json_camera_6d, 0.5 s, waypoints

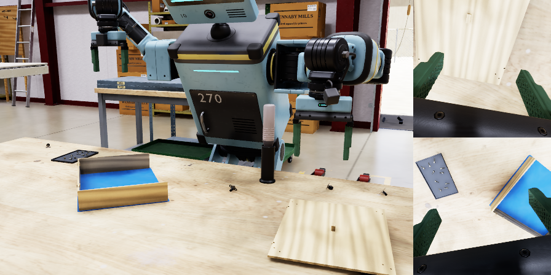R -324 -233 1399, 1 98 22, 89 9 -44, 110. L 249 32 903, 1 98 22, -94 -7 33, 92. Base. Camera 1168, -1 -97 -22
{"right": {"position": [-0.324, -0.233, 1.399], "rotation": [0.448, -0.200, 0.871, 0.894, 0.093, -0.439], "gripper": 0.110}, "left": {"position": [0.249, 0.032, 0.903], "rotation": [-0.336, 0.211, -0.918, -0.942, -0.067, 0.330], "gripper": 0.092}, "base": [0.000, 0.000, 0.000]}

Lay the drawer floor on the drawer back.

{"right": {"position": [-0.324, -0.233, 1.399], "rotation": [0.448, -0.201, 0.871, 0.894, 0.093, -0.439], "gripper": 0.110}, "left": {"position": [0.273, 0.153, 0.889], "rotation": [-0.329, 0.214, -0.920, -0.944, -0.066, 0.323], "gripper": 0.028}, "base": [0.000, 0.000, 0.000]}
